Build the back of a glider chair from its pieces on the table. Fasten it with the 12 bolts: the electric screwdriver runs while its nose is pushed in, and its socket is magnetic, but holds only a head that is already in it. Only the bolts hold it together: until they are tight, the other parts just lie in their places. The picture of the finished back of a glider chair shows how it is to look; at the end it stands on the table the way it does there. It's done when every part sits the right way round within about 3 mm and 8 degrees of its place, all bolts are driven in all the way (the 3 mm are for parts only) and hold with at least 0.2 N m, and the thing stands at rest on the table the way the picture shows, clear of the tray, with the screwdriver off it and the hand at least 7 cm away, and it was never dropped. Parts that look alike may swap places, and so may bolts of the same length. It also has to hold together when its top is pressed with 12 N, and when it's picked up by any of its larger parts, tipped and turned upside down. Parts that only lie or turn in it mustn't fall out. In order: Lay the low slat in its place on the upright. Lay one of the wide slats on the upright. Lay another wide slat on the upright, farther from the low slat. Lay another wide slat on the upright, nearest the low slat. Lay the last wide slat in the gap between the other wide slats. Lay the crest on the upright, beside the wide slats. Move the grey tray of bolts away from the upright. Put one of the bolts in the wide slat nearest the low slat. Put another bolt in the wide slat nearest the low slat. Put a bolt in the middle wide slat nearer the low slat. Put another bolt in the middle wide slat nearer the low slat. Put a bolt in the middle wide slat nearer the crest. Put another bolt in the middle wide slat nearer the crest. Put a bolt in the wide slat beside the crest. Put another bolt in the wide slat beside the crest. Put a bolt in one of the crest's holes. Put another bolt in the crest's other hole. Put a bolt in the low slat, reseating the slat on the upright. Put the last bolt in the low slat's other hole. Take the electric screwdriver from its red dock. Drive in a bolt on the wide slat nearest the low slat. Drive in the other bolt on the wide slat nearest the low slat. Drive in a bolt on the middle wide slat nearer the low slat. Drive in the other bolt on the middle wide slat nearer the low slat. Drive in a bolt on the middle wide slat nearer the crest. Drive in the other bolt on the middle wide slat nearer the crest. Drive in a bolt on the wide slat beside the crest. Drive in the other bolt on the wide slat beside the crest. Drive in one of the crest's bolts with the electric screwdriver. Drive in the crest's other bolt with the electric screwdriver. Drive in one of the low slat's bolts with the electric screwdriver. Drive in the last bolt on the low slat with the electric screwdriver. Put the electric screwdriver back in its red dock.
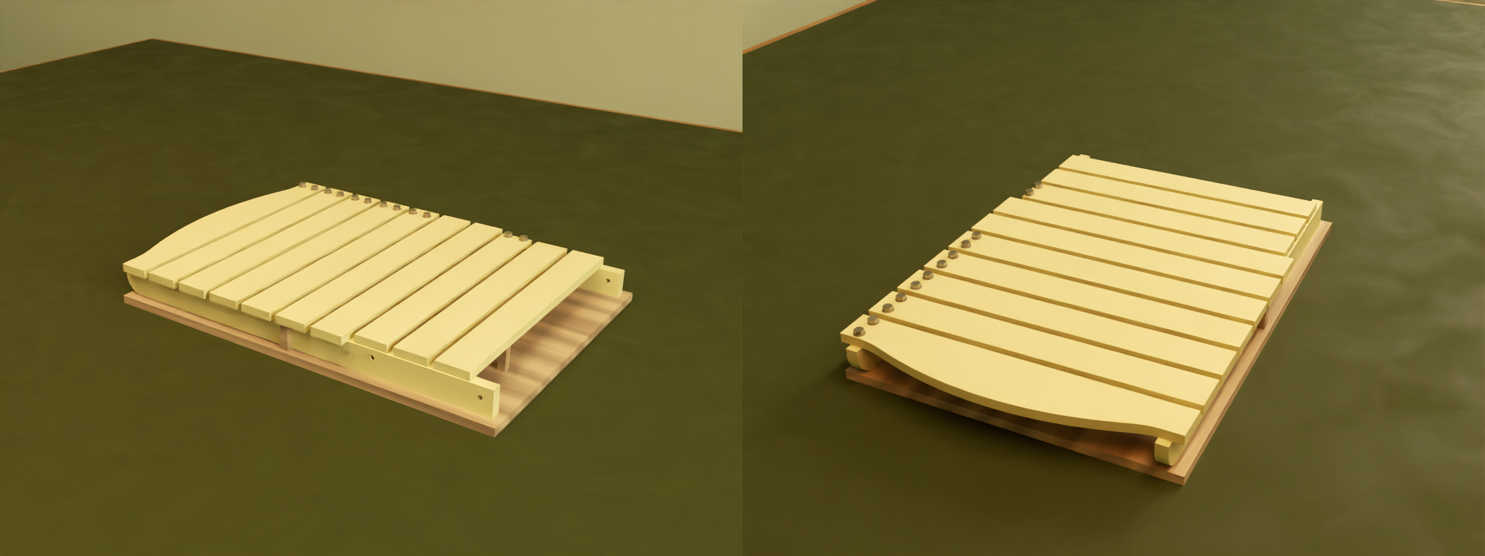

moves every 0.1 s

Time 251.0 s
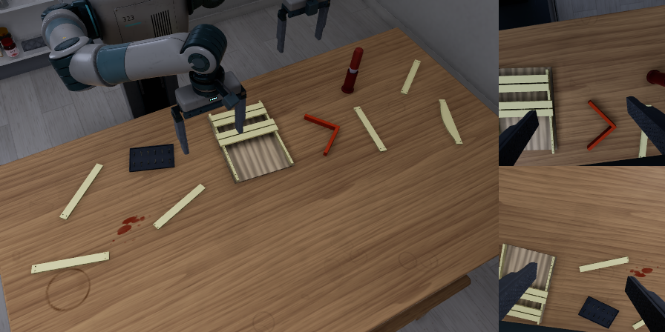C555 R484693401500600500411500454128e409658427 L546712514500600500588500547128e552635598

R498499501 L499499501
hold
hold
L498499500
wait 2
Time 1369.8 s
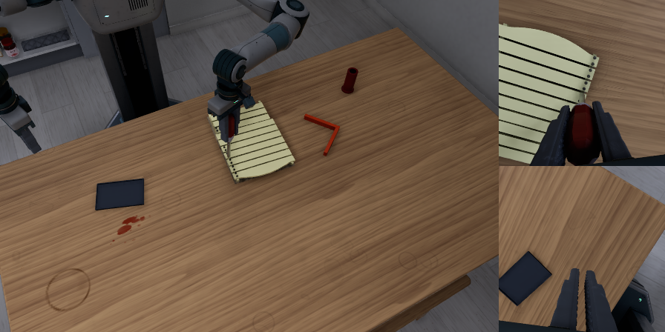C555 R357731421500600501426500567010e277661450 L491748448499600496433497426032e535695523

hold
hold
hold
hold
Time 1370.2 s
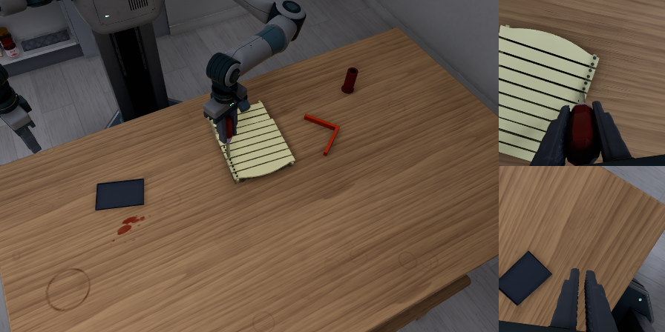C555 R357731421500600501426500567010e277661450 L490748447502600499433500426032e533694520

L500498501
hold
hold
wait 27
L502499498
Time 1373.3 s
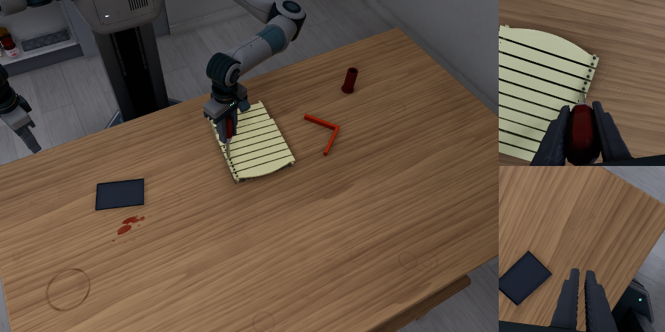C555 R357731421500600501426500567010e277661450 L490748447502600499433500426032e533694520

L503500494
L504500493
L503500494
L503500497
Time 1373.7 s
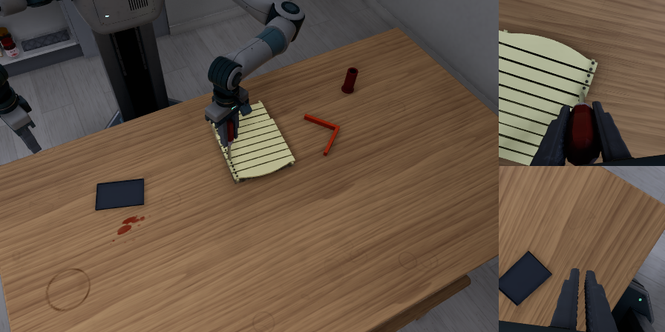C555 R357731421500600501426500567010e277661450 L491749444502600499433500426032e532694519

L501501499
hold
hold
L501499501
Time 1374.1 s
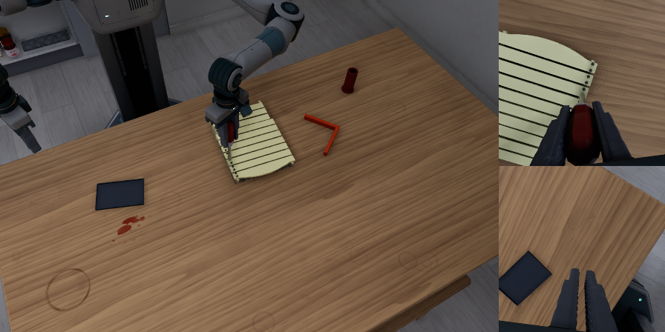C555 R357731421500600501426500567010e277661450 L491749444502600499433500426032e532694518

hold
L501500501
hold
hold
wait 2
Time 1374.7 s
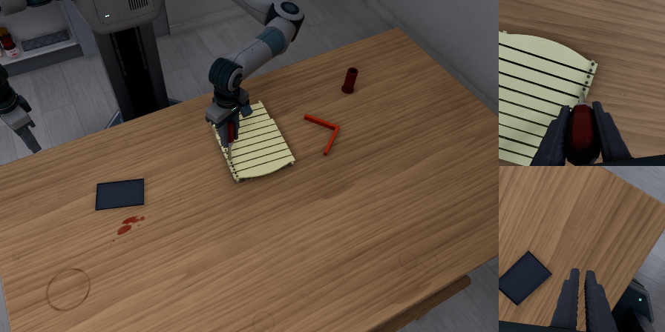C555 R357731421500600501426500567010e277661450 L491749444502600499433500426032e532694518

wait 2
L500500502
hold
L500500501
L500499501
hold
L500500502
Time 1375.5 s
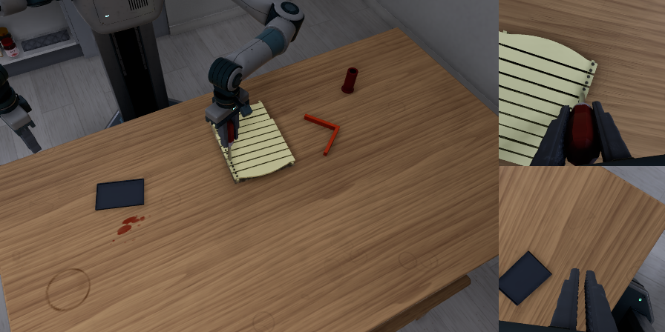C555 R357731421500600501426500567010e277661450 L491749444502600499433500426032e532694518

hold
L500499502
hold
hold
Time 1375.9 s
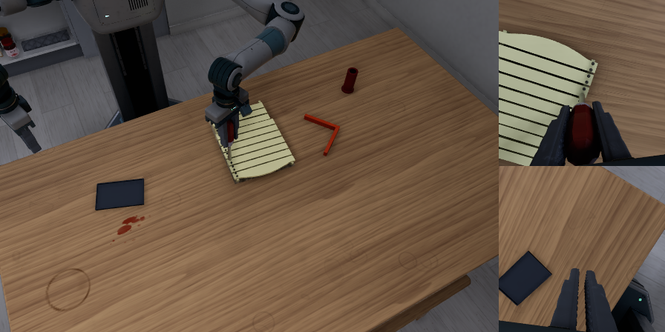C555 R357731421500600501426500567010e277661450 L491749444502600499433500426032e532694518

hold
hold
hold
hold
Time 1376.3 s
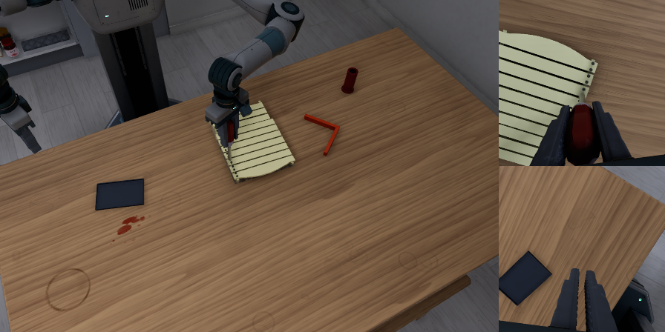C555 R357731421500600501426500567010e277661450 L491749444502600499433500426032e532694518

hold
hold
hold
hold
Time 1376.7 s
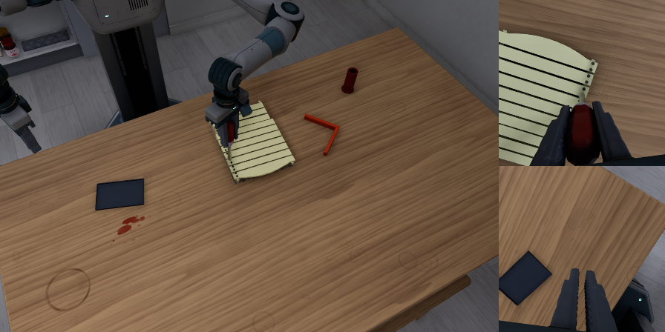C555 R357731421500600501426500567010e277661450 L491749444502600499433500426032e532694518

hold
hold
hold
hold
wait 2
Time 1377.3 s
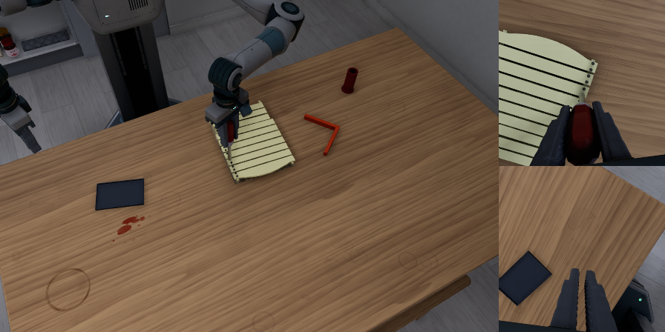C555 R357731421500600501426500567010e277661450 L491749444502600499433500426032e532694518

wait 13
L500500501
L500502501
L500503501
hold
hold
L501503501
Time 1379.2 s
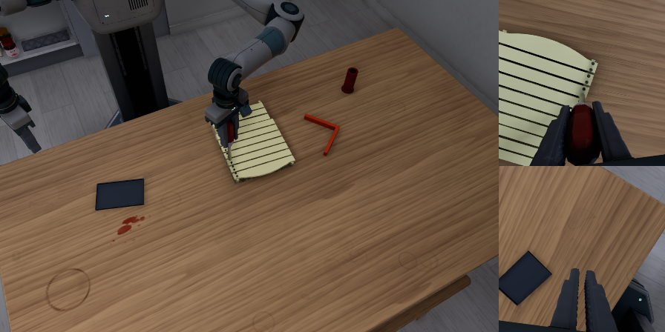C555 R357731421500600501426500567010e277661450 L491750444502600499433501426032e532694518

hold
hold
L500503501
hold
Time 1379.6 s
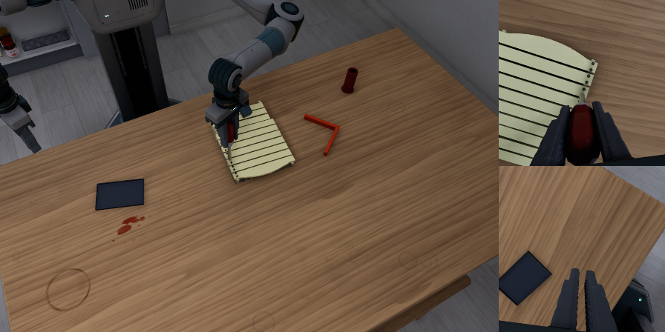C555 R357731421500600501426500567010e277661450 L491750444502600499433501426032e532695518

hold
hold
L501503501
hold
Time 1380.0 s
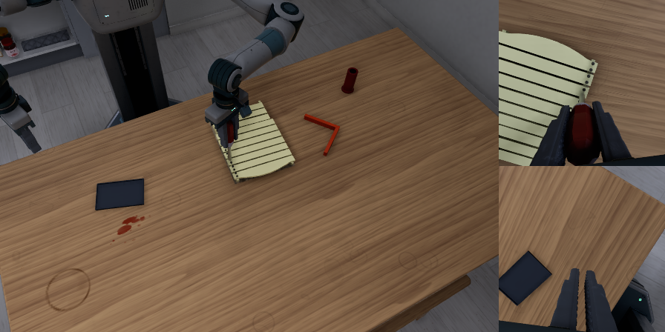C555 R357731421500600501426500567010e277661450 L491750444502600499433501426032e532695518

hold
L500503501
hold
hold
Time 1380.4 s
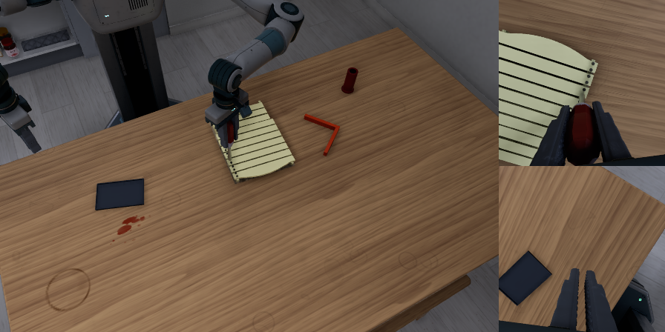C555 R357731421500600501426500567010e277661450 L491750444502600499433501426032e532695518

hold
L501503501
hold
hold
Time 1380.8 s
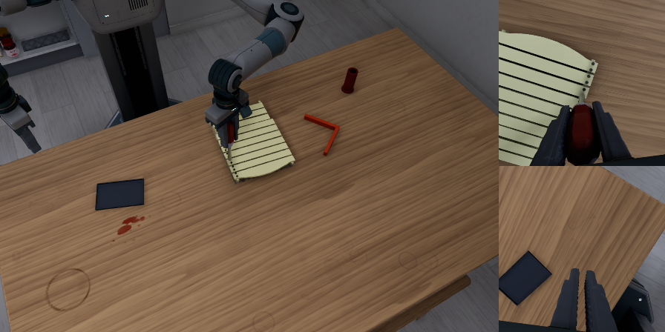C555 R357731421500600501426500567010e277661450 L491750444502600499433501426032e532695518

L500503501
hold
hold
hold
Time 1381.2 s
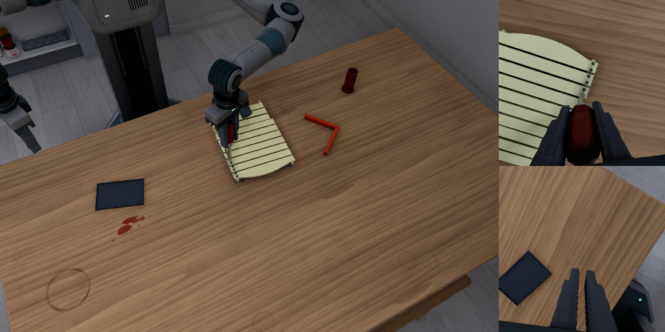C555 R357731421500600501426500567010e277661450 L491750444502600499433501426032e532695518

L500503501
hold
hold
L501503501
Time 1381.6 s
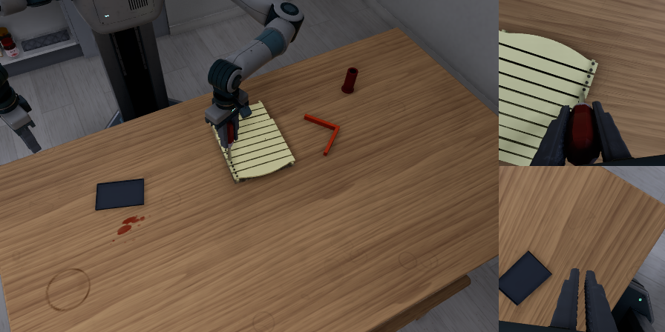C555 R357731421500600501426500567010e277661450 L491751444502600499433501426032e532695518

hold
hold
L500503501
hold
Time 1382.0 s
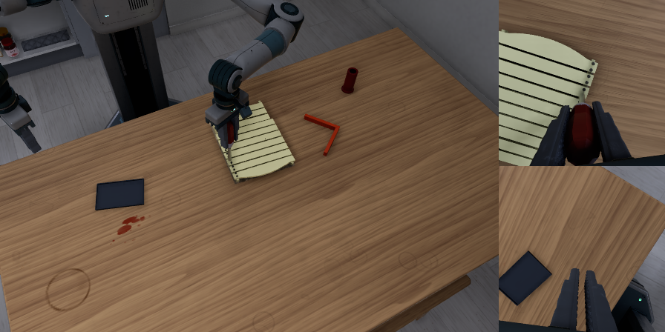C555 R357731421500600501426500567010e277661450 L491751444502600499433501426032e532695518

L500503501
hold
hold
hold
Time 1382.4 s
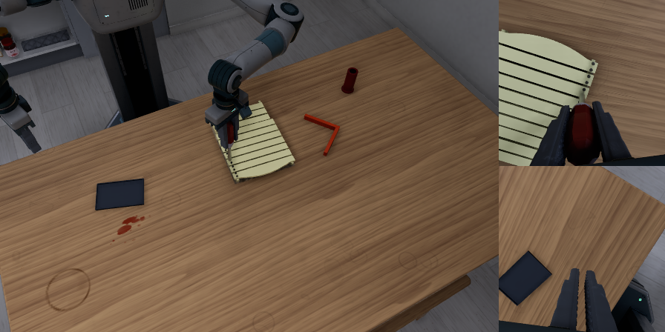C555 R357731421500600501426500567010e277661450 L491751444502600499433501426032e532695518

L501503501
hold
hold
L500503501
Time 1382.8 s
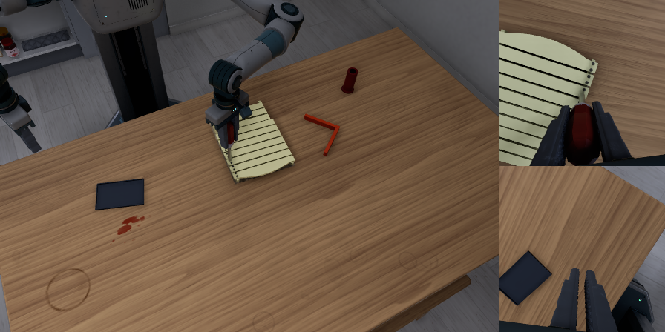C555 R357731421500600501426500567010e277661450 L491751444502600499433501426032e532695518

hold
L500503501
hold
hold
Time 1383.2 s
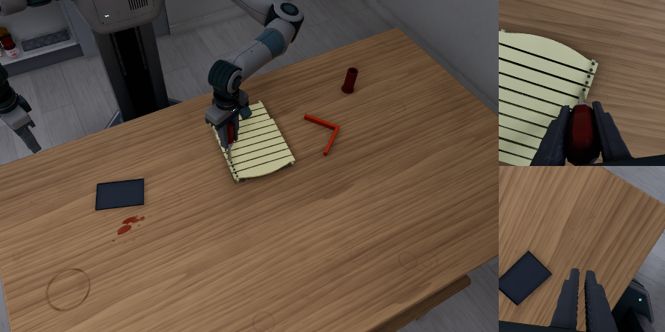C555 R357731421500600501426500567010e277661450 L491751444502600499433501426032e532695518

L500504501
hold
L500503501
hold
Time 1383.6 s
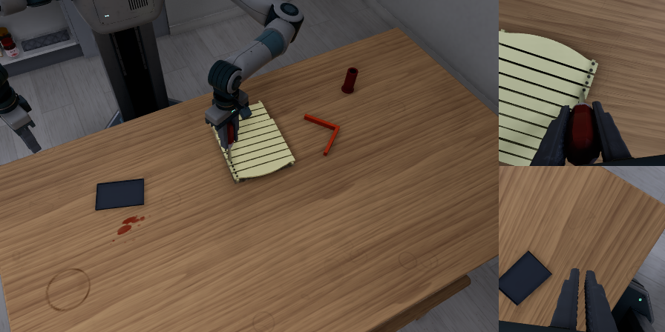C555 R357731421500600501426500567010e277661450 L491751444502600499433501426032e532695518

hold
hold
L500503501
hold
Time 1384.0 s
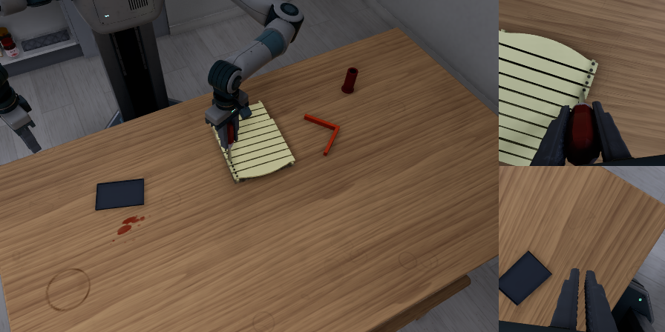C555 R357731421500600501426500567010e277661450 L491751444502600499433501426032e532695518

hold
hold
hold
hold
hold
hold
L500504501
L500503501
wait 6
Le498510500
hold
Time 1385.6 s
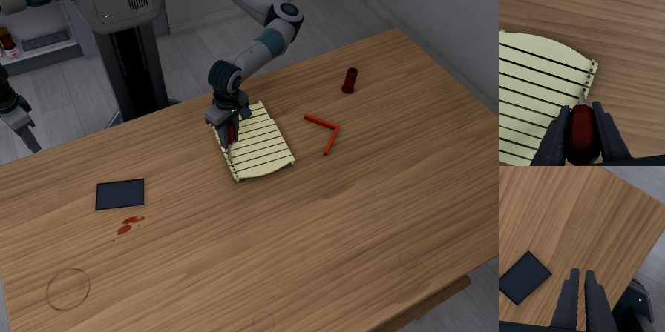C555 R357731421500600501426500567010e277661450 L491751444502600499433501426032e532696518

hold
hold
hold
hold
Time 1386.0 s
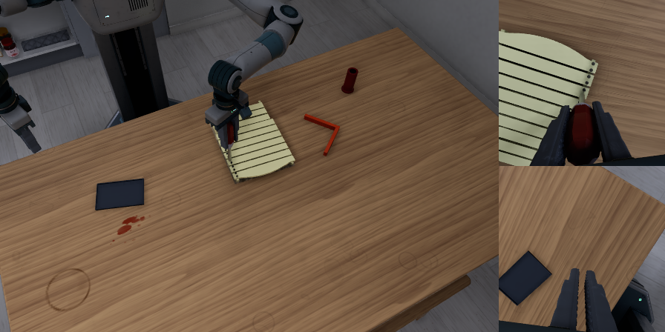C555 R357731421500600501426500567010e277662450 L491751444502600499433501426032e531697518

hold
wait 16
L500501501
L501500501498500501500
L503500504496500504500
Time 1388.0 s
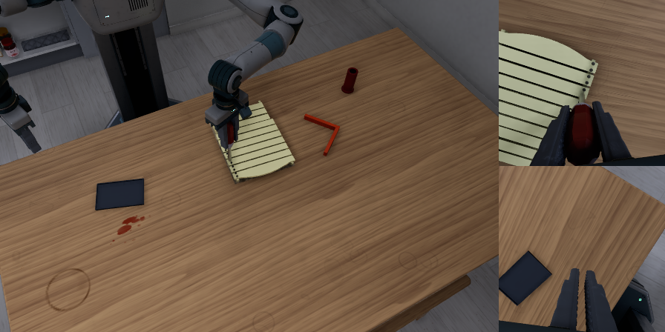C555 R357731421500600501426500567010e277662450 L491751444502600499433501426032e532697518

L506500506492500507500
L509501510489500510500
L511502512487500512500
L511503512486500512500
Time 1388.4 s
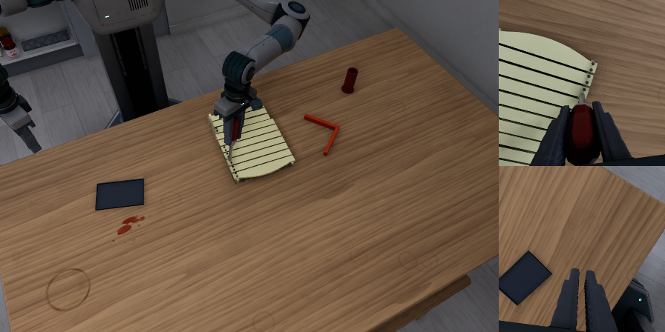C555 R357731421500600501426500567010e277662450 L494751447491599487434484427032e539701530

L510504511488500510500
L507503509491500507500
L505502506494500504500
L503501503497499502500
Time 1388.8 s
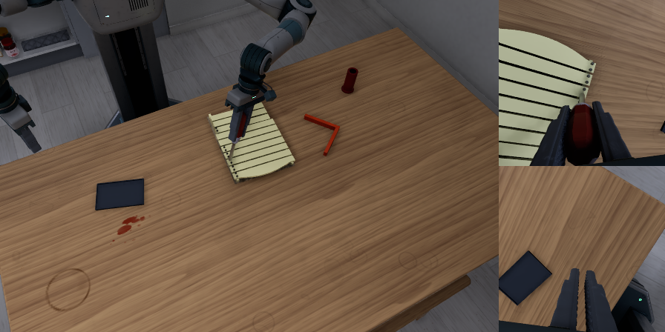C555 R357731421500600501426500567010e277662450 L496752450480595475436468430032e545705543

L501499501500500500500
L498497498503500497500
L495495496506500494500
L492492493509500490500
